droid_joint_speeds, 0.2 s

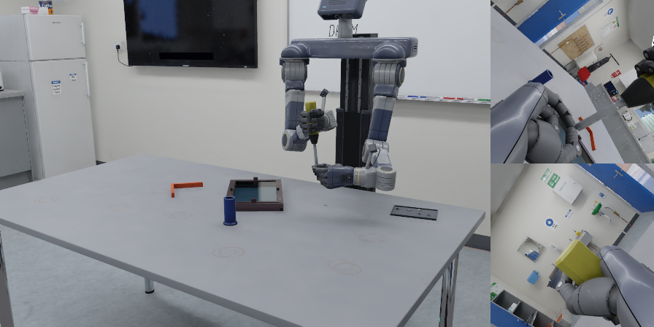R joints -35 26 -20 87 110 43 -21, 547 162 340, 63 76 13, 76 -64 7, 0, tips 36 63 103, 20 35 71, 5 34 71, -9 29 68, -21 28 67. L joints 4 21 27 63 82 -95 -3, 501 126 164, -23 -97 7, -97 23 3, 0, tips 17 -41 107, 19 -53 108, 7 -45 63, -10 -43 56, -22 -42 51. Torso joints 586. Base. Camera 1998 937 602, -78 -58 -24, -59 81 -2

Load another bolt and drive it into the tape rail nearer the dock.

[0.00, 0.00, 0.00, 0.00, 0.00, 0.00, 0.00, 1.00, 0.000, 0.000, 0.000, 0.000, 0.000, 0.000, 0.000, 0.000, 0.000, 0.000, 0.000, 0.000, 0.000, 0.000, 0.000, -0.01, -0.01, 0.01, -0.01, 0.03, 0.00, 0.00, 1.00, 0.000, 0.000, 0.000, 0.000, 0.000, 0.000, 0.000, 0.000, 0.000, 0.000, 0.000, 0.000, 0.000, 0.000, 0.000, 0.000, 0.000, 0.000, 0.00]
